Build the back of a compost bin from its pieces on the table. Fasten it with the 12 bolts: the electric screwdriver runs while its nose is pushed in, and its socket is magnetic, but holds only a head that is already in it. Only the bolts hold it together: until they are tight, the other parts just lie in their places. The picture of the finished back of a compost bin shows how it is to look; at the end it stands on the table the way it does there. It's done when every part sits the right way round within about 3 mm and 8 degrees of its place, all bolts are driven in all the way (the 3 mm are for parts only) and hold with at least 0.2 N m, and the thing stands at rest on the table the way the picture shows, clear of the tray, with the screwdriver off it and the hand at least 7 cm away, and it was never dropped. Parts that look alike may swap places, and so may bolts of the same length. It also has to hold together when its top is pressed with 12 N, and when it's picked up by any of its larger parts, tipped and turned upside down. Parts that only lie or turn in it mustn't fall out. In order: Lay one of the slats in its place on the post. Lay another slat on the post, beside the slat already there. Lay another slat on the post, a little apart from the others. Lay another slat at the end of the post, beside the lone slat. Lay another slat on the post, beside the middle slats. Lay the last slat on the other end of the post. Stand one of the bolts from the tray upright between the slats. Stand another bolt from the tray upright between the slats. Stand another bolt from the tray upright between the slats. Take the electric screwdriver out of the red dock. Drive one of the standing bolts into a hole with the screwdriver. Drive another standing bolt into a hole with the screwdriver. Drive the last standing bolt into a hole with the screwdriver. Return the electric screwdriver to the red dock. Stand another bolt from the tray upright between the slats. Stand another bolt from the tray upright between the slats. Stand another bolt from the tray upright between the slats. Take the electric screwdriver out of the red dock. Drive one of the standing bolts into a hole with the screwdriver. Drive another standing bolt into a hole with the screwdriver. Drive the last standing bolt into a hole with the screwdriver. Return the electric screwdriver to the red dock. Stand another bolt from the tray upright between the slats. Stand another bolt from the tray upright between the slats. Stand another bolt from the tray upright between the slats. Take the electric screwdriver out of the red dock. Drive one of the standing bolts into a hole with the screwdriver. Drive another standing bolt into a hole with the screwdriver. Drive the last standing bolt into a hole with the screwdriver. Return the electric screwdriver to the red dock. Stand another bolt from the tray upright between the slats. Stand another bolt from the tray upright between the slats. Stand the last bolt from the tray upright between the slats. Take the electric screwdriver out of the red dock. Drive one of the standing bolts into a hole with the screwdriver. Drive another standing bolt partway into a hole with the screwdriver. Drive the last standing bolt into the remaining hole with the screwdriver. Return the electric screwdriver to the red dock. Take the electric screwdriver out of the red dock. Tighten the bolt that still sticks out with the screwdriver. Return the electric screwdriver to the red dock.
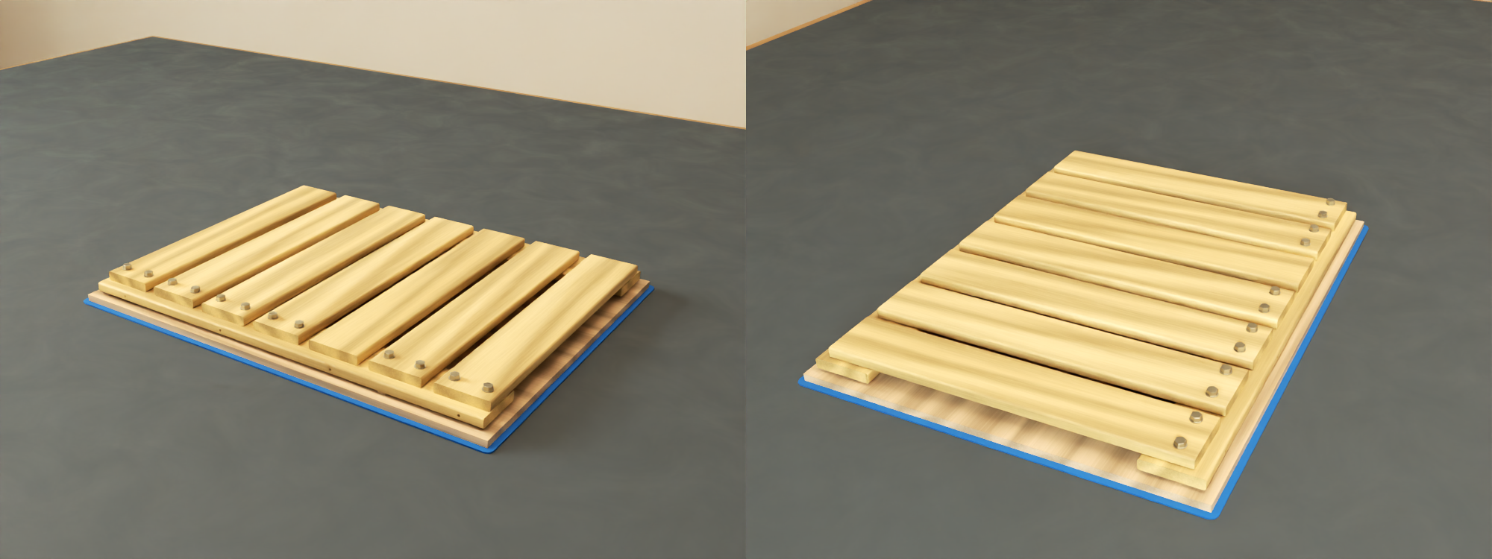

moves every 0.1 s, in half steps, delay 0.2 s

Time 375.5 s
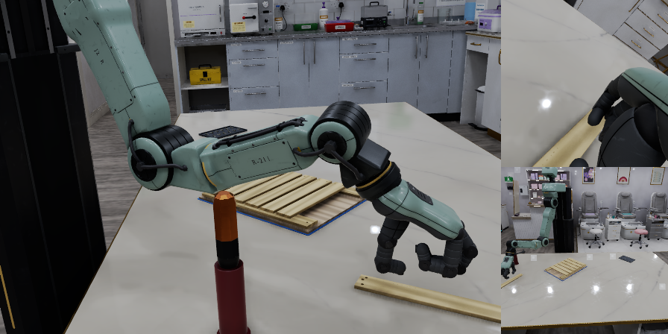C519 R558602418499600501599501488030t522523628i522590630m508553589r487548580e457564461

R497500500501464502500
R497498500500466500500
R496498501500466500500
R497500502501464502500
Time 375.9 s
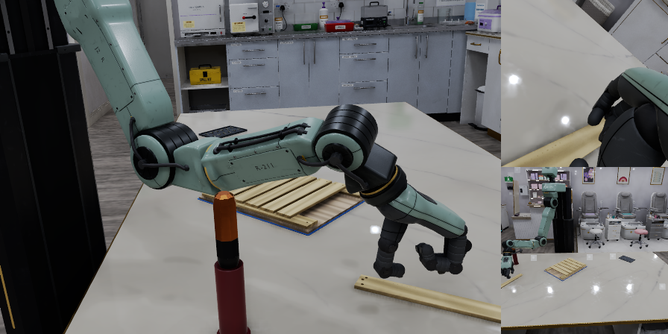C519 R557602418499600501599501516030t522523628i522590630m508553589r487548580e460562456

R498498501503466500500
R496500501502466499500
R496498501500464500500
R498498501500464500500
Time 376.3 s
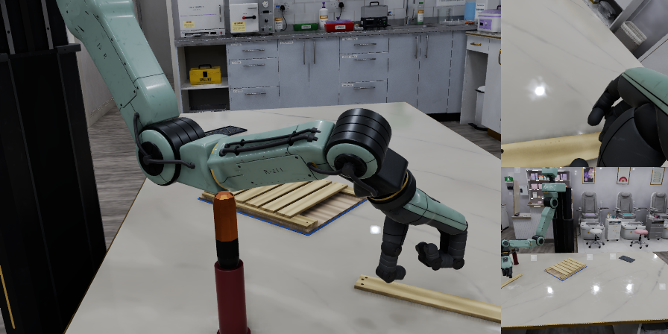C519 R556602418499600501591500542030t522523628i522590630m508553589r487548580e464558452

R498498501501466502500
R498498501501466502500
R498498501500464500500
R496498501500466500500
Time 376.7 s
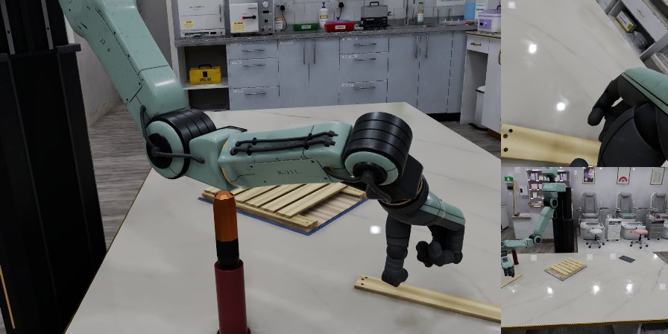C519 R555602418499600500576501565030t522523628i522590630m508553589r487548580e469553446

R496498501501466502500
R496498501501468502500
R498498501500476500500
R498500501500482500500
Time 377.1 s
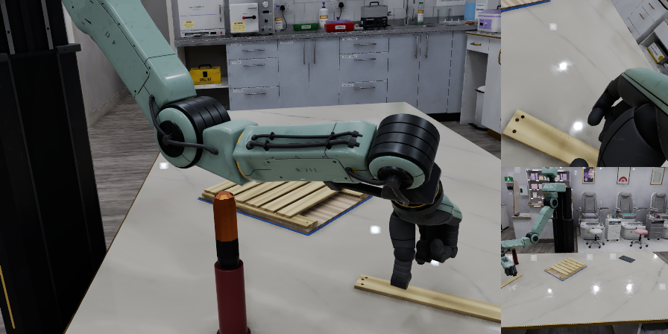C519 R554601418499600500556501583030t522523628i522590630m508553589r487548580e475547442

hold
R500500500500498500500
hold
hold
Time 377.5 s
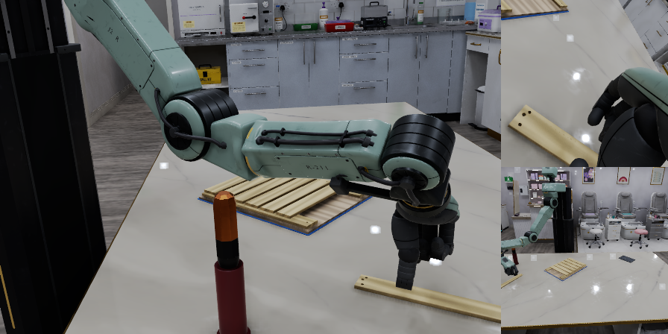C519 R554602418499600500549501587030t522523628i522590630m508553589r487548580e477545441

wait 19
R503506500t500501500
R512518499
R518528497i500499500
R519534495498502501500t500503500i500496499m500500499r500500499
R515536496t500506499i501493498m500500496r500500496
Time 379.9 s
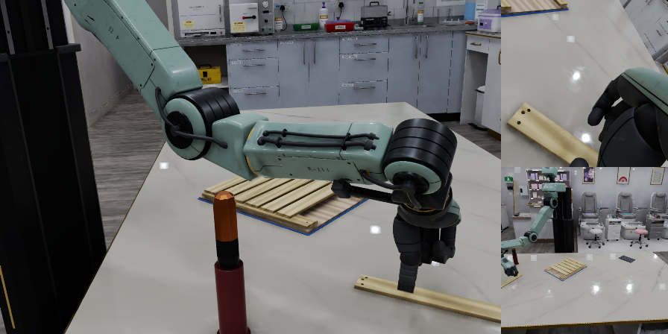C519 R556604418499600500549500587029t522524628i522590630m508553589r487548580e479543440

R508530497t500500501i500499500m500500501r500500501
R502522499t500498500i499502501r500500502
R500514500i499504501
R503506500
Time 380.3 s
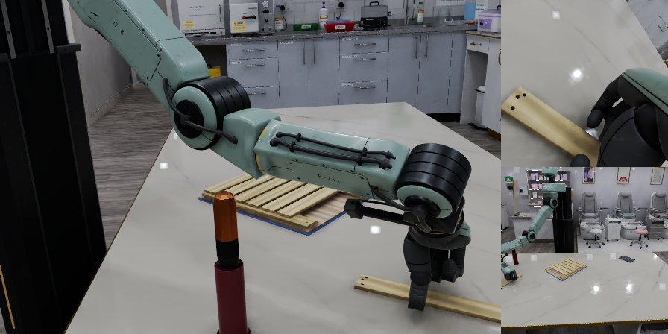C519 R558612417498600500550501587024t522526629i522586629m508552588r487548578e482540439

hold
hold
R500502500
Ri499502501
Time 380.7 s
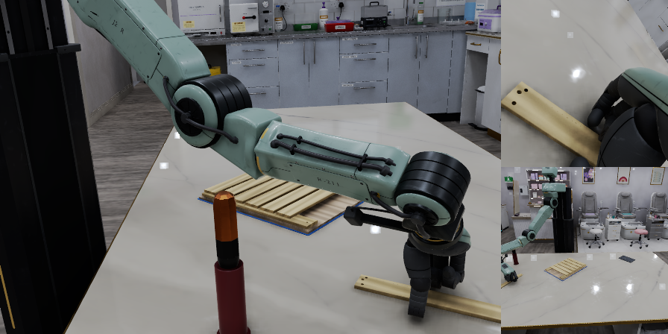C519 R558613417498600500550501587027t522524628i522587629m508553590r487548580e482540439

hold
Ri499502502
Rt501501500i500500501
R500504500t500501500r500500499
Rt500503500i500497500m500500498r500500498
Rt500506499i501495499m500499496r500500496
Rt500504499
R497504500t501505499i501495499m500500496r500500496
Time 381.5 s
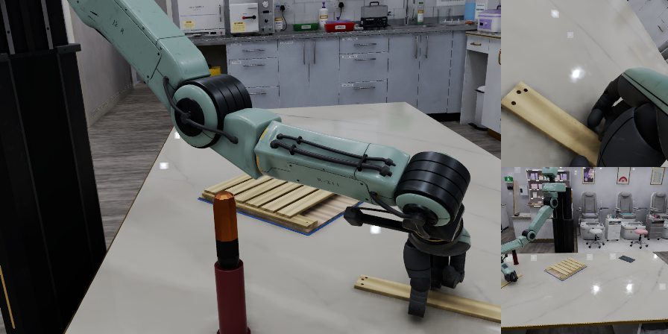C519 R559613417498600500550501587023t522527628i522586629m508552588r487548578e482540439

Rm500500496r500500497
Rt500502500m500500496r500500497
Ri500498501m500500496r500501497
Rm500501498
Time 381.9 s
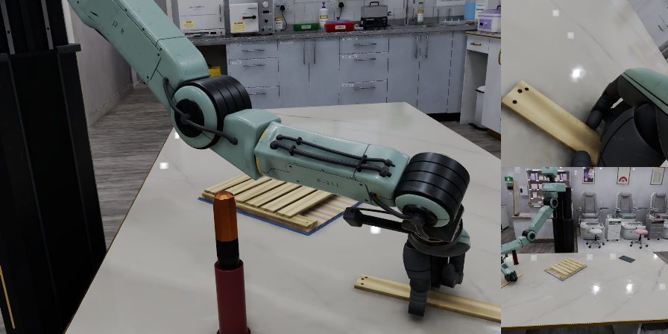C519 R558613417498600500550501587017t522531627i523582629m508552583r487548574e482540439

Rt500502500i500497500
Ri500497500
Rt500503500m500500501r500500501
hold
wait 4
